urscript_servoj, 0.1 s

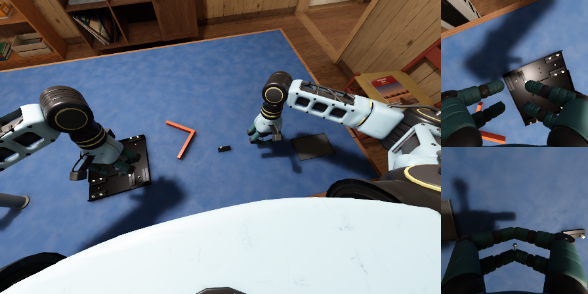R joints 42 57 -62 114 73 -94 -33, 362 -229 820, -21 2 -98, 11 99 0, 0, tips 19 -4 109, 19 4 109, -19 4 108, -19 -5 107. L joints 64 64 -74 128 85 -99 -47, 329 233 902, -20 7 -98, 33 94 0, 26, tips 19 21 109, 19 -21 109, -19 -21 109, -19 21 109. Torso joints 690. Base. Camera 114 -14 1369, 43 -10 -90, -22 -97 0
servoj([0.7412, 1.0014, -1.0749, 1.9872, 1.2714, -1.6371, -0.5712]) # right
rq_move(255) # right
set_thumb([0.019, -0.004, 0.109]) # right
set_index([0.019, 0.004, 0.109]) # right
set_middle([-0.019, 0.004, 0.108]) # right
set_ring([-0.019, -0.005, 0.107]) # right
servoj([1.1195, 1.1247, -1.2996, 2.2306, 1.4757, -1.7328, -0.8154]) # left
rq_move(195) # left
set_thumb([0.019, 0.021, 0.109]) # left
set_index([0.019, -0.021, 0.109]) # left
set_middle([-0.019, -0.021, 0.109]) # left
set_ring([-0.019, 0.021, 0.109]) # left
set_torso([0.690])
set_base([0.000, 0.000, 0.0000])

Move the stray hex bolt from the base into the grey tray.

servoj([0.7254, 1.0624, -1.0632, 2.0028, 1.2885, -1.6172, -0.6166]) # right
set_thumb([0.019, 0.000, 0.106]) # right
set_index([0.019, -0.001, 0.105]) # right
set_middle([-0.019, 0.002, 0.106]) # right
set_ring([-0.019, -0.002, 0.105]) # right
